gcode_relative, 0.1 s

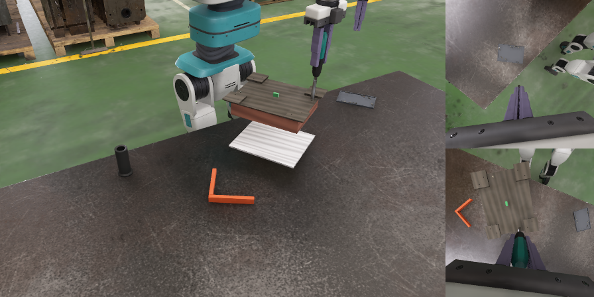R 584 -102 322, 0 0 -100, -1 100 0, 27. L 400 390 262, -1 1 -100, -76 -65 0, 2. Base. Camera 1230 -1032 802, -61 52 -59, 65 76 0

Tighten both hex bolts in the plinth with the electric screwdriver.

T1 G91 G1 X0.5 Y-0.3 Z-1.2 A0.0 B0.0 C-2.0 S17.0
T2 G91 G1 X0.0 Y0.0 Z0.0 A0.0 B0.0 C0.0 S0.1
